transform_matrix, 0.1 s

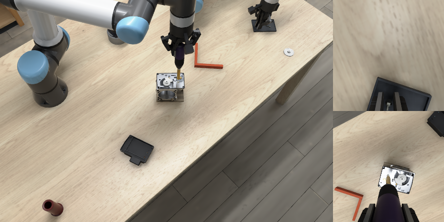R 439 -4 321, 0 0 -100, -43 -90 0, 35. L 414 562 32, 0 -12 -99, -93 37 -4, 13. Camera 916 -481 1163, -34 30 -89, 66 75 0
right matrix: 0.903 -0.430 0.000 0.439 -0.430 -0.903 -0.002 -0.004 0.001 0.002 -1.000 0.321; gripper: 0.035
left matrix: -0.372 -0.928 -0.001 0.414 -0.922 0.370 -0.116 0.562 0.108 -0.042 -0.993 0.032; gripper: 0.013

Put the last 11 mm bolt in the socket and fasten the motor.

right matrix: 0.903 -0.430 0.000 0.439 -0.430 -0.903 -0.002 -0.003 0.001 0.002 -1.000 0.322; gripper: 0.023
left matrix: -0.373 -0.928 0.005 0.414 -0.921 0.369 -0.122 0.562 0.111 -0.050 -0.993 0.032; gripper: 0.006
